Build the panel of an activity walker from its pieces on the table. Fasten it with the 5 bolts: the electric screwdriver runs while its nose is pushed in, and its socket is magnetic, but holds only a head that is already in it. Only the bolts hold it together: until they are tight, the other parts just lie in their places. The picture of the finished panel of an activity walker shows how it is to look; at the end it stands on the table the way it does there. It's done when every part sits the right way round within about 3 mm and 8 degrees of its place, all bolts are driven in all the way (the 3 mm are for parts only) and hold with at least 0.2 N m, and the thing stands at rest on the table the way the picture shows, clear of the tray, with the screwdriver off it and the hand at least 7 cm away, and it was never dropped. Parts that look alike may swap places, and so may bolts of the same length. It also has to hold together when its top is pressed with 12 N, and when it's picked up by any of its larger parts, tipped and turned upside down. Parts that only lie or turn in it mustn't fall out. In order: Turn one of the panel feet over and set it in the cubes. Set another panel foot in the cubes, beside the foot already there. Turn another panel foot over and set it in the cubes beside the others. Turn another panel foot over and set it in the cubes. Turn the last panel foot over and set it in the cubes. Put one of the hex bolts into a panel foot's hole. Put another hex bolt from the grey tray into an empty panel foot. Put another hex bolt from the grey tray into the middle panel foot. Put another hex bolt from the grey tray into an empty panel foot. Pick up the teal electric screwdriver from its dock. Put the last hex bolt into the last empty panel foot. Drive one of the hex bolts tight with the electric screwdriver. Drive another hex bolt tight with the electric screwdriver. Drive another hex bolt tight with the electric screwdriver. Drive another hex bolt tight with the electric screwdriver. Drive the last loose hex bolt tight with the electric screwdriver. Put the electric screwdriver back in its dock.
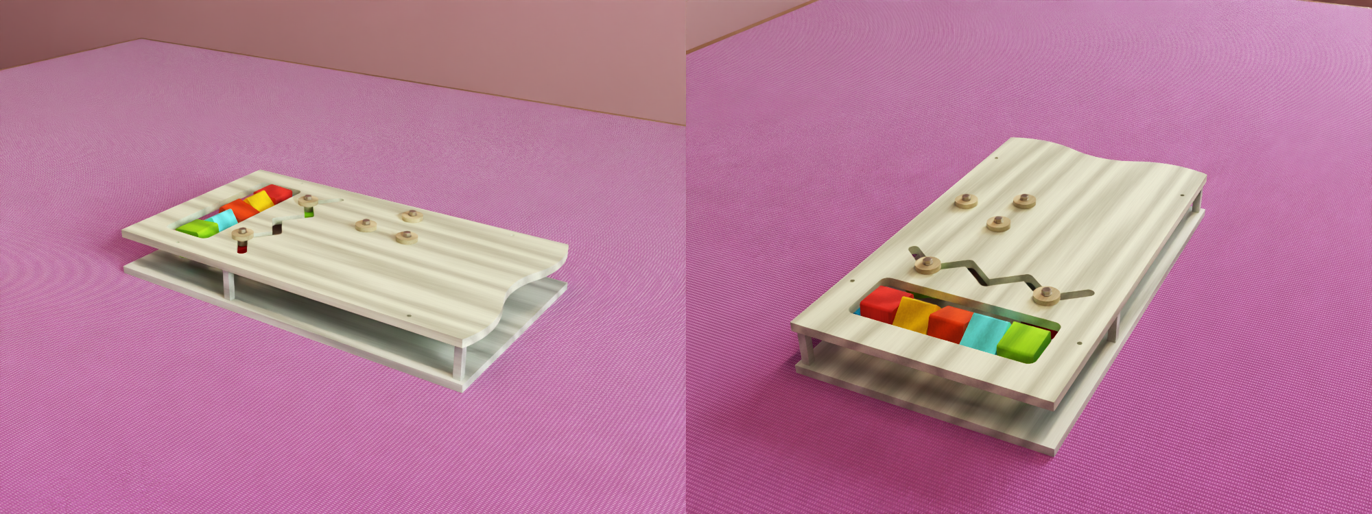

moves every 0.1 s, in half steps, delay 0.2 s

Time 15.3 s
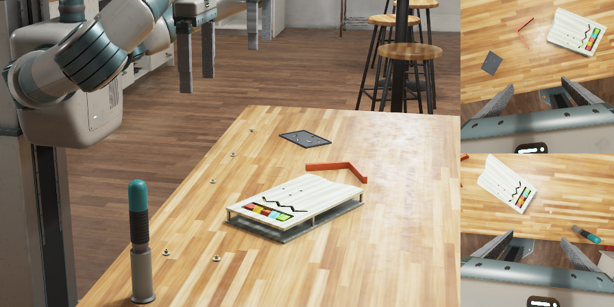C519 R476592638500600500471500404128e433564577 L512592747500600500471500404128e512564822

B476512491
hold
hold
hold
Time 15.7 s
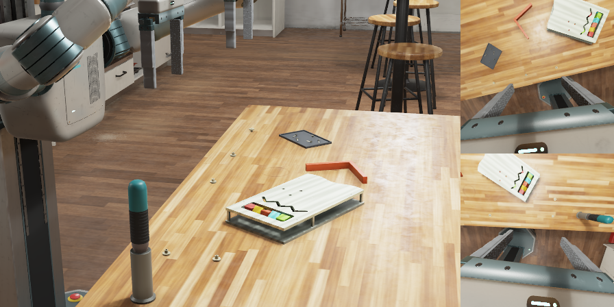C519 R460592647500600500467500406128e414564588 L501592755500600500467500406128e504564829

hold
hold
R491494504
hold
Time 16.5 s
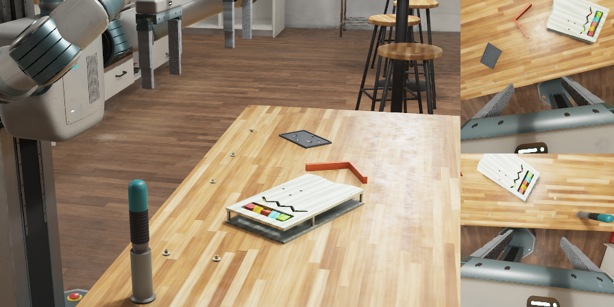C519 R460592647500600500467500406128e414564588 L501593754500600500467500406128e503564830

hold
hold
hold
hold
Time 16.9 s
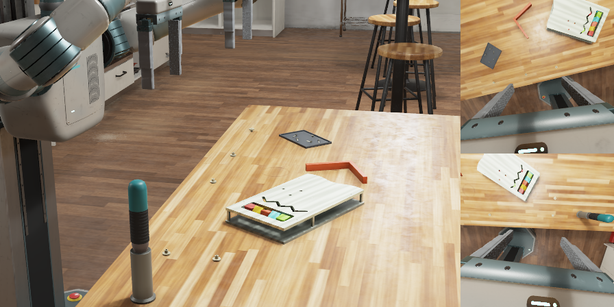C519 R460592647500600500467500406128e414564588 L501593754500600500467500406128e503564829

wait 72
L497506504500500500460
L493528513500500500460e491504523
L491556523500496500460e483504545
L491582535500490500460e468498569
L490602541500482500460e464504574
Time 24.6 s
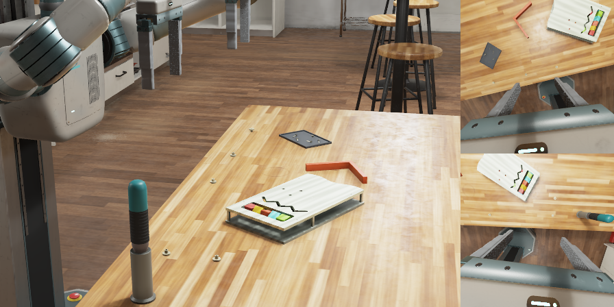C519 R460592647500600500467500406128e414564588 L501595755500600500467500406087e503564830

L491614545498476500471
L490618547498472500500
L490618551498472500500e481560563
L488618551500472500500
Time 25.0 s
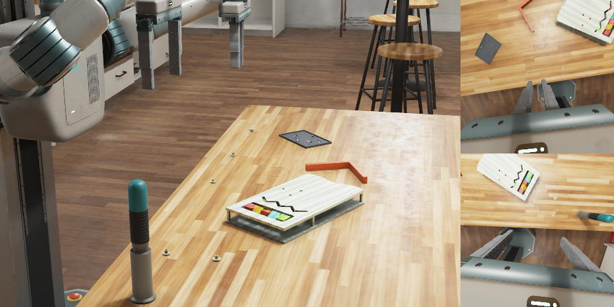C519 R460592647500600500467500406128e414564588 L500612762500600500477500403024e498565842

L486618548500472500500
L488618547500470500500
L491618543500470500500e476562548
L492616541500470500500
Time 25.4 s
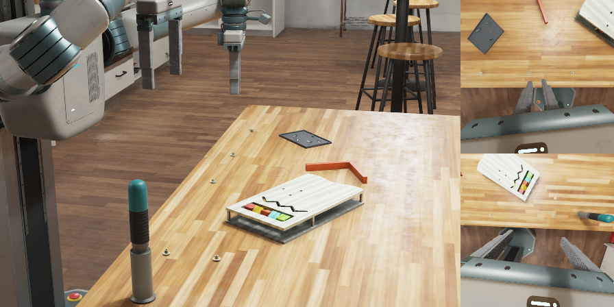C519 R460592647500600500467500406128e414564588 L498632770500600500493500400024e495575852

L492618539500472500500
L491618535500472500500
L490618529500474500500
L491608523500480498500
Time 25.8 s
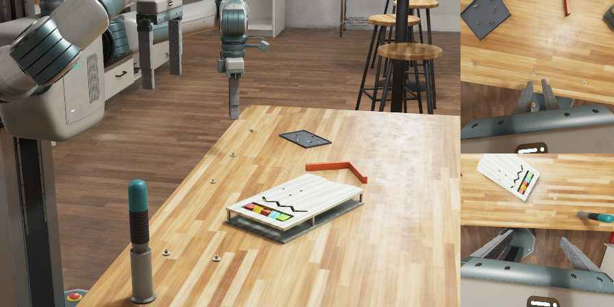C519 R460592647500600500467500406128e414564588 L497652776500600500510500400024e491585860

L495590513500488498500
L497564505
L500536502
hold
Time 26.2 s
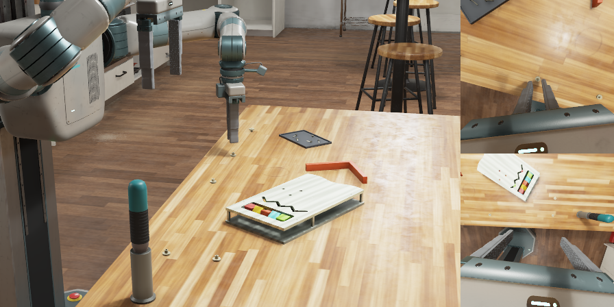C519 R460592647500600500467500406128e414564588 L496670780500600500521500402024e488595864

L498502500
hold
hold
hold
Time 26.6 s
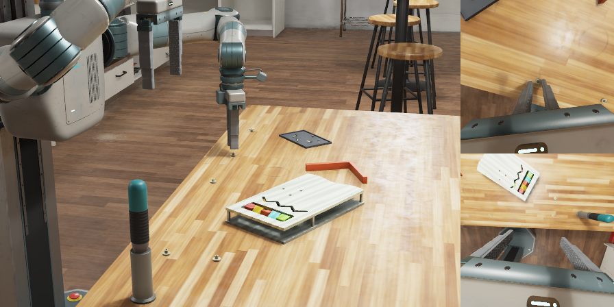C519 R460592647500600500467500406128e414564588 L496673780500600500521500402024e488597864

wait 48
L500500500
L500508498
L501518496498500500490
L501526496
L500530498
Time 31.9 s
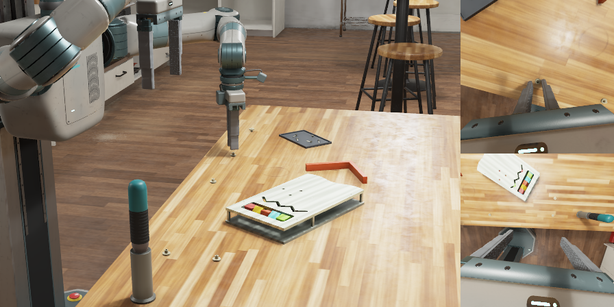C519 R460592647500600500467500406128e414564588 L497674780500600500521500402024e488597864

L500524500
L498516502
L498508502
hold
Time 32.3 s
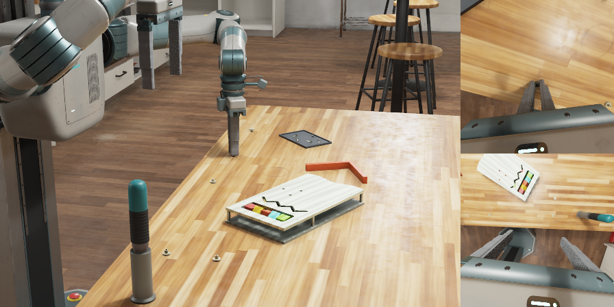C519 R460592647500600500467500406128e414564588 L497678780500600499521499402014e488600864

hold
L498502502502500500486
hold
L498504500500500500500
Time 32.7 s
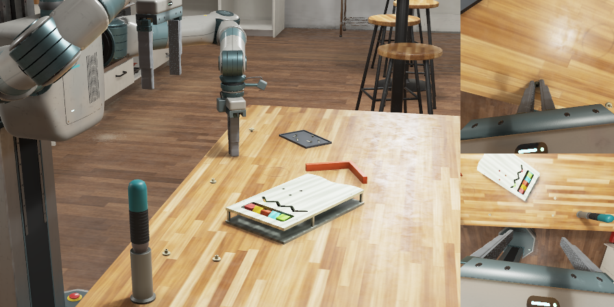C519 R460592647500600500467500406128e414564588 L497679780500600499521499402014e488600864

hold
hold
hold
hold
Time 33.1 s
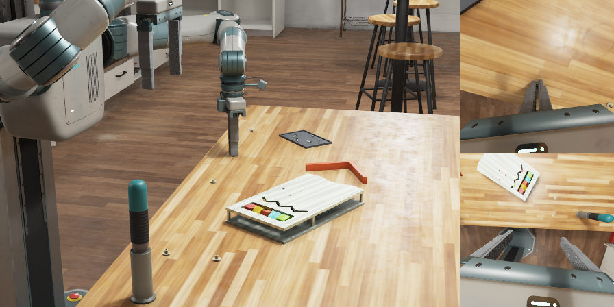C519 R460592647500600500467500406128e414564588 L497679780500600500521500402007e488600864

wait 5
R498498500500500500460 L498502500
R503502513502502500460e505496505 L498486498
R512508533506504501460e510484512 L499462496
R517512546517514508460e504478511 L498426491494496507500
R519514549532524513460e492486500 L497394487486490518500
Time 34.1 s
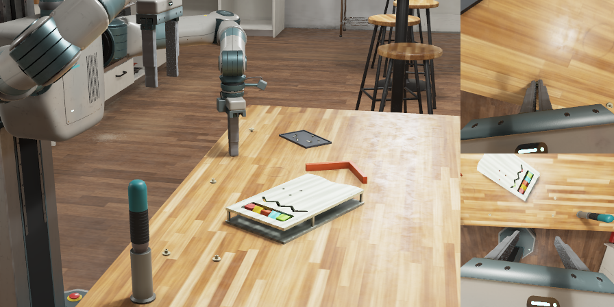C519 R460592647500600500467500406088e414564588 L497678780500600500521500402007e488600864

R516512542543536517473 L493378474478484530500
R515512538551542521500 L490378457470478539500
R513510535555544521500 L488384436465476544500
R516510534555544521500 L487390422462474547500
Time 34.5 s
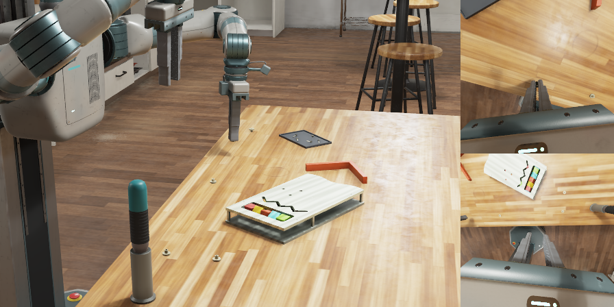C519 R464595655494599514456510411028e413561589 L497664778493600494526496403007e486594866

R515508536555544521500 L488396410462474547500e516490481
R513508535555544521500 L486404399461474549500
R513508537555544521500 L485412393462474547500
R513508535557546522500 L486416389462474547500
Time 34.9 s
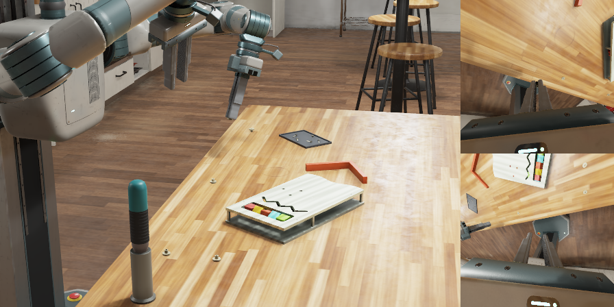C519 R466597660490589545433528431028e410570584 L495646767471591472541486410007e487592865

R515508538557546522500 L484420387462474547500e524516470
R515508536555546521500e444570472 L484422387462474547500
R515508536555544521500 L485424385462474547500e524526470
R516504534555544521500e437556477 L485422383462472547500
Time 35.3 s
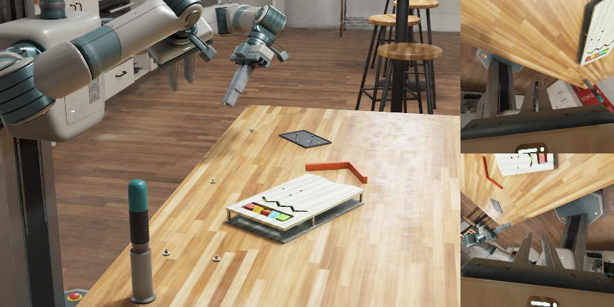C519 R469598667496569572415536461028e402581579 L493632749454573449558482421007e491593861

R515508536555544521500 L485428383460472547500
R515506536555544521500 L483428384459472549500
R515508538555544521500 L480430386460474547500
R515508538555544521500 L480430386462474547500
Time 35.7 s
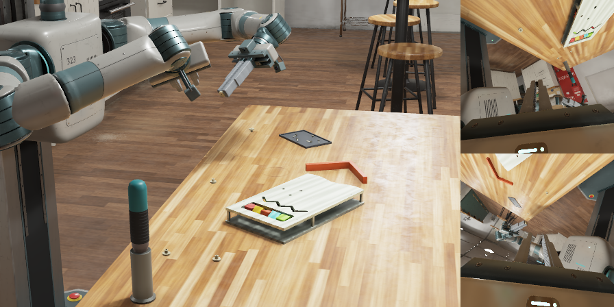C519 R472599672509544590405531495028e392592575 L490619729447546429574485434007e494596856

R515506538555544521500 L479434383465474544500
R514506540555544521500 L477442383469478541500
R518504544545536517500 L473454392476482530500
R523504549530524512500 L470470408
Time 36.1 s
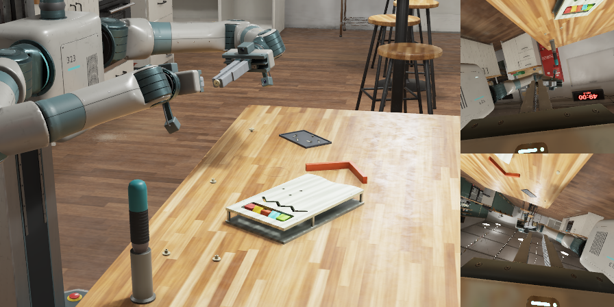C519 R475601679529517594405515527028e382601574 L487608710450516415585494448007e498605849

R520500543515512505500 L474486438
R512498529 L482496466
R503498513502502500500 L490498488
hold
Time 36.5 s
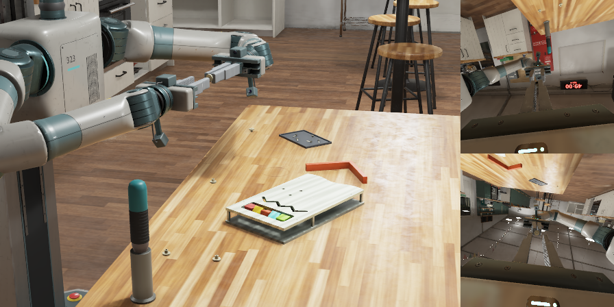C519 R479602686544501590410500544028e382608574 L483602694455500411589500455007e503612838

hold
hold
hold
hold
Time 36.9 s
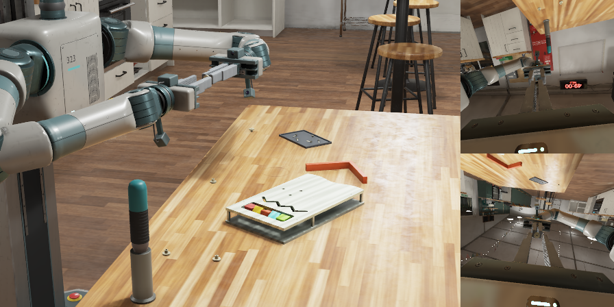C519 R479602687544500590410500544028e383608574 L482602692456500410590500456007e504612837

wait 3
R499498504
R503498513
R508498520500500500496
R511498527
R512498529
R509498524
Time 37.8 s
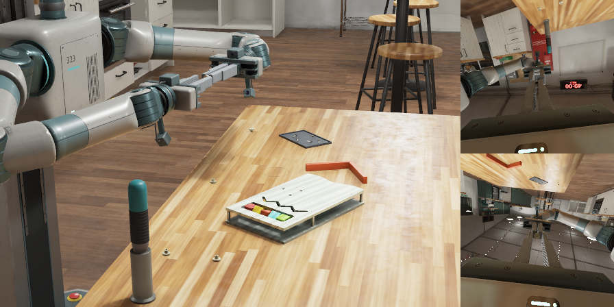C519 R480602689544500590410500544024e385608575 L482602692456500410590500456007e504612837

R507498518
hold
hold
hold
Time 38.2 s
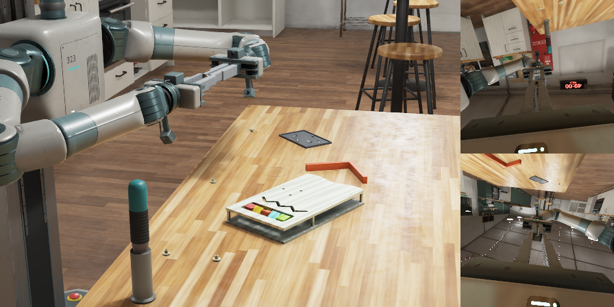C519 R482602692544500590410500544024e389608575 L482602692456500410590500456007e504612837

R499498504500500500476
hold
hold
hold
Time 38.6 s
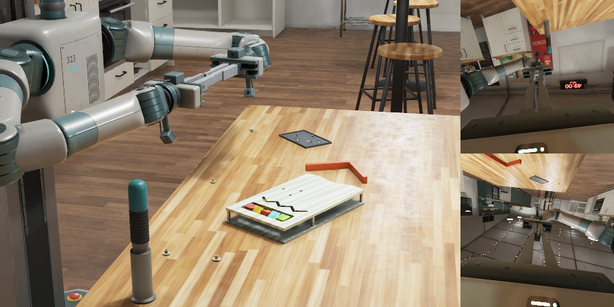C519 R482602693544500590410500544016e390608575 L482602693456500410590500456007e504612837

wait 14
L496498499500500500514
L496498499500500500509
hold
hold
R498500500 L499500504
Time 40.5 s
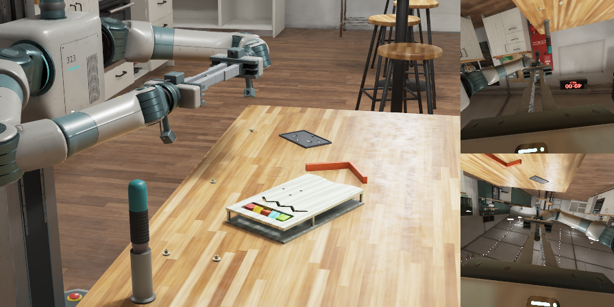C519 R482602693545500590410500544016e390608575 L482602693456500410590500456016e504612837

R499508484498498500500 L507500526
R503520464494498499500 L520502553500502498500e479502543
R524542454476492495500e500480498 L532508586503504495500
R545560458458488494500 L537516608509508487500
R568572469440482492500 L534526623517512479500
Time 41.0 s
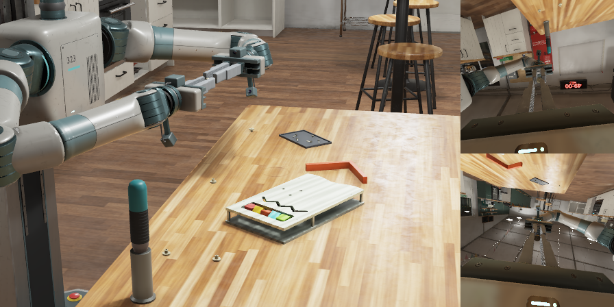C519 R483604689544501590410501544016e388608575 L484602697455501411589500455016e503612840

R578578477430480492500 L531534629522516472514
R581578482426480493500 L527538630525518468500
R583578484424480491500 L523540629527520467500e465454554
R582578486426480491500 L521544629528520465500
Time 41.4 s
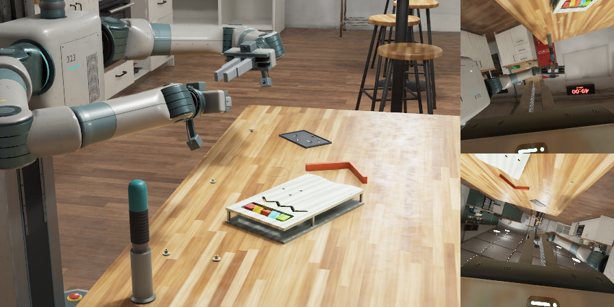C519 R494616684535527590406517531016e397600576 L490607717451514414586494449029e496608853

R582578486426480491500 L519546628530520465500
R580578486426480491500 L519552628530520465500
R580576486424480491500e614420582 L519552628530520465500
R576578487425480489500 L517552628528520465500e469476534
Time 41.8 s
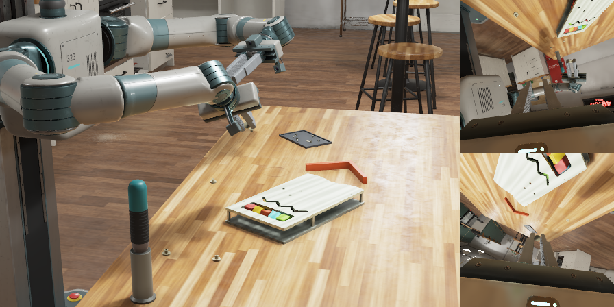C519 R507629681526560575405530509016e415587584 L494614738447536423578486439030e489601862

R574582488425480489500 L517550628528520465500
R569586492427478489500 L517548628530520465500
R565592493429478490500 L519548628530520465500
R556600495435480491500 L521548629530520465500
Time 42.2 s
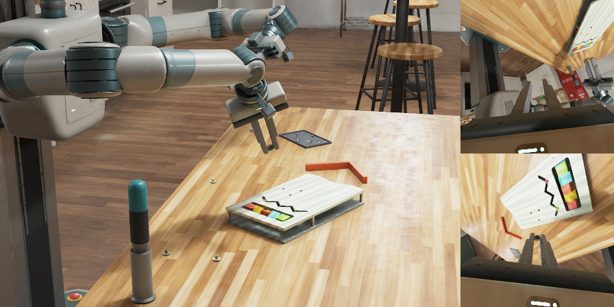C519 R521642679523585547407534484016e433575597 L498623759448557436568481429030e483597869

R546602497443484490500 L520550631530520465500
R527590499460490494500e560506575 L519552628530520465500
R510572502 L519554628530520463500
R500544502 L517554628530520463500
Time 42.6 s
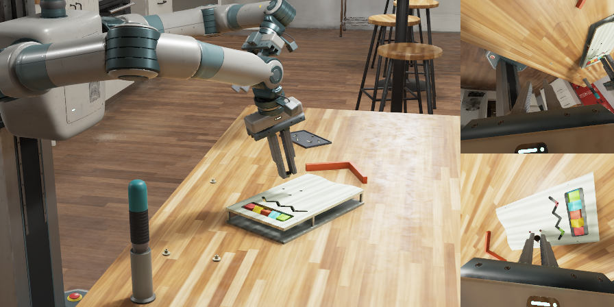C519 R530659678523596516411528463016e449570614 L501631780455575451556481419030e477595875

L517552628530520465500
L519550628530520465500
L523550629528520465500
L523552629528520465500
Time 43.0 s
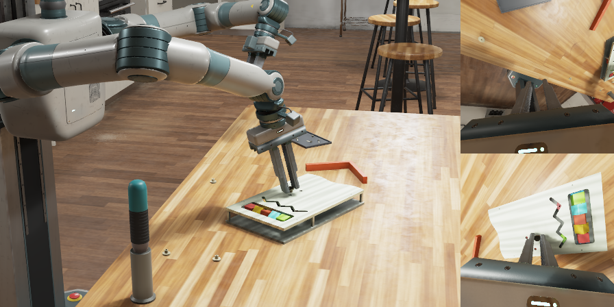C519 R531666678524596511412526460016e453571620 L505640802468589469543485411030e468595881

L521556627528518465500
L518564622530518465500
L518572614527518467500
L513586597524516472500
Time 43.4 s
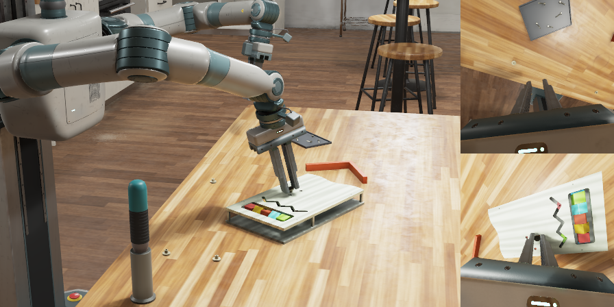C519 R531666678524596511412526460016e453572620 L509650823484598485531491405030e458595888

L509596577518512479500e453506519
L505592548
L502578521506504493500
L501548504
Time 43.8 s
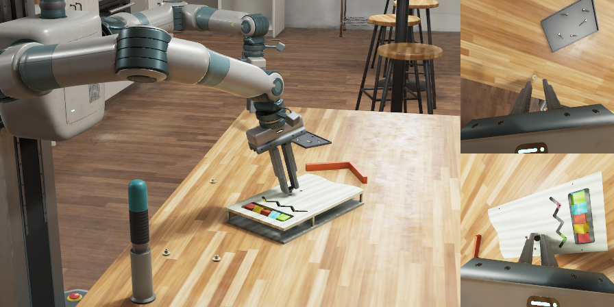C519 R531666678524596511412526460016e453572620 L512664839498600498522499402030e447594893

hold
hold
hold
hold
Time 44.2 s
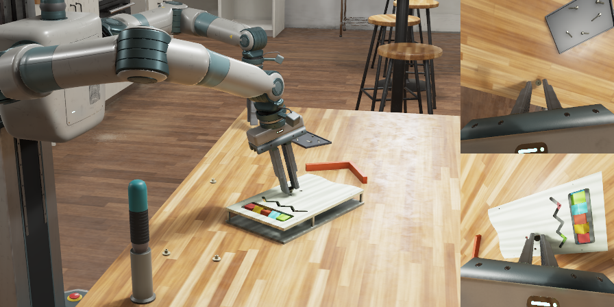C519 R531666678524596511412526460016e453572619 L512673840500600500521500402030e446596893

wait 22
R498500498 L496502497
R498506498500498498500 L493510493
R499508496 L493516493500500498496
R496510497 L493522493
R496506497 L496520497
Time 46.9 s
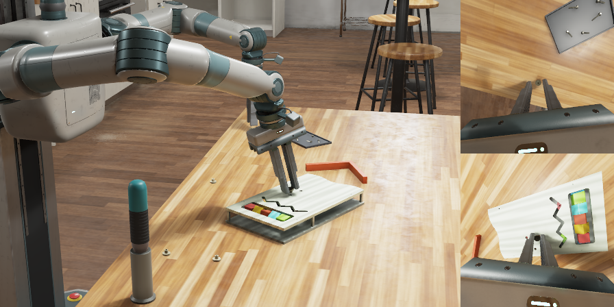C519 R531667678524596511412526460016e453572619 L512673840500600500521500402030e446596893

R494504499 L496516497
R494502499
R493502496 L498502500
R493502496500500502500
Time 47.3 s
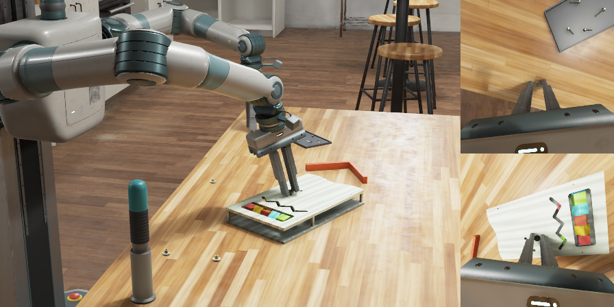C519 R531668678525596511413527459016e453573619 L511677839500600500521500402026e446596893

R492502498497500505500 L498498500
R496502499493500513500
R498502498487500524500
R500502498485500532500
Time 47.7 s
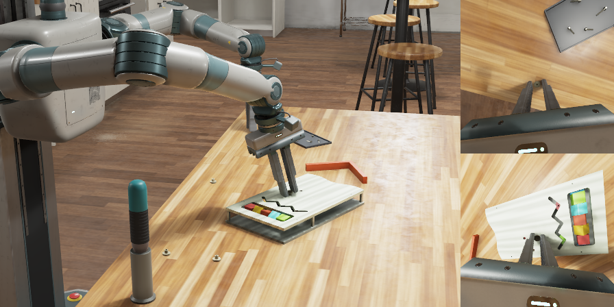C519 R530669678524596511413526459016e453574619 L511678839501600500521500402026e446596893

R502500498483500535500
R502498500486500530500
hold
hold
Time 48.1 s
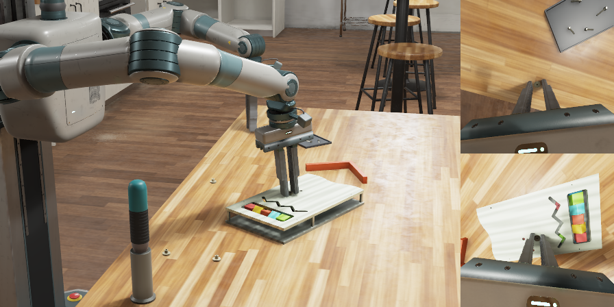C519 R531669678508600504410509458016e459575628 L511678840501600500521500402026e446596893

R498496500498500500500
L498498500500500500474
L498498500
hold
